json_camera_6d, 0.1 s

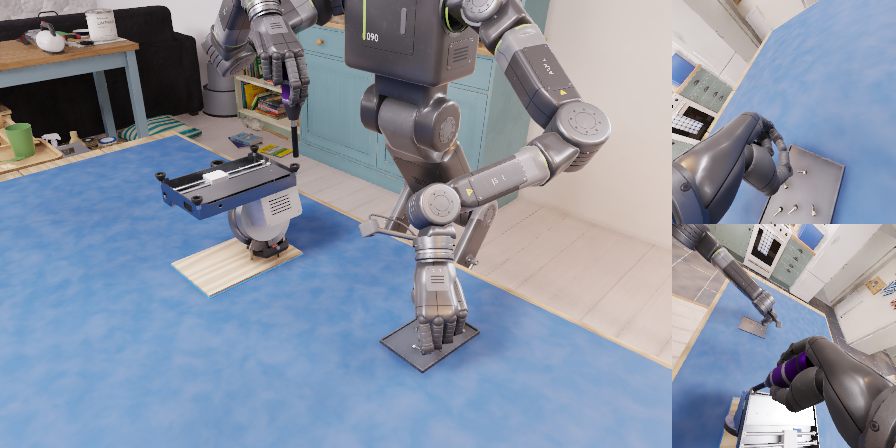R -81 -235 993, 4 87 49, 42 43 -80, 28, tips 18 27 124, 24 70 125, 6 70 125, -10 43 56, -22 42 51. L 140 195 864, 1 89 46, 0 -46 89, 0, tips 18 -40 106, 19 -54 108, 7 -44 67, -10 -42 59, -22 -41 54. Base. Camera 621, 0 -87 -49
{"right": {"position": [-0.081, -0.235, 0.993], "rotation": [0.905, -0.243, 0.350, 0.424, 0.430, -0.797], "gripper": 0.028, "thumb": [0.018, 0.027, 0.124], "index": [0.024, 0.070, 0.125], "middle": [0.006, 0.070, 0.125], "ring": [-0.010, 0.043, 0.056], "little": [-0.022, 0.042, 0.051]}, "left": {"position": [0.140, 0.195, 0.864], "rotation": [-1.000, 0.006, 0.000, -0.002, -0.457, 0.890], "gripper": 0.000, "thumb": [0.018, -0.040, 0.106], "index": [0.019, -0.054, 0.108], "middle": [0.007, -0.044, 0.067], "ring": [-0.010, -0.042, 0.059], "little": [-0.022, -0.041, 0.054]}, "base": [0.000, 0.000, 0.000]}

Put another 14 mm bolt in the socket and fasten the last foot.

{"right": {"position": [-0.081, -0.235, 0.993], "rotation": [0.905, -0.242, 0.350, 0.423, 0.430, -0.798], "gripper": 0.013, "thumb": [0.020, 0.059, 0.111], "index": [0.021, 0.054, 0.120], "middle": [0.006, 0.053, 0.118], "ring": [-0.011, 0.043, 0.056], "little": [-0.021, 0.042, 0.051]}, "left": {"position": [0.140, 0.195, 0.864], "rotation": [-1.000, 0.006, 0.000, -0.002, -0.457, 0.890], "gripper": 0.000, "thumb": [0.018, -0.043, 0.104], "index": [0.019, -0.052, 0.106], "middle": [0.006, -0.044, 0.066], "ring": [-0.010, -0.042, 0.058], "little": [-0.021, -0.041, 0.054]}, "base": [0.000, 0.000, 0.000]}
